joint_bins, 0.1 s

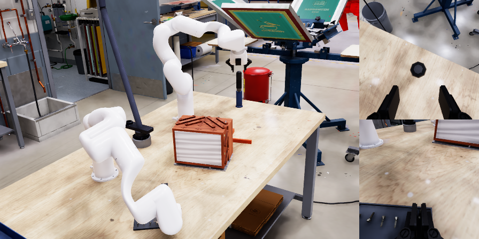R joints -35 66 19 62 9 111 -152, 508 -427 35, -61 64 -47, 72 69 -1, 6. L joints -31 -29 -19 142 -43 61 -93, 219 688 270, -22 45 -87, 90 44 0, 62. Camera 1299 -1315 907, -57 73 -39, 80 59 -7

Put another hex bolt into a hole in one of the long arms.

126 108 130 153 131 114 129 0 128 128 128 128 128 128 128 179
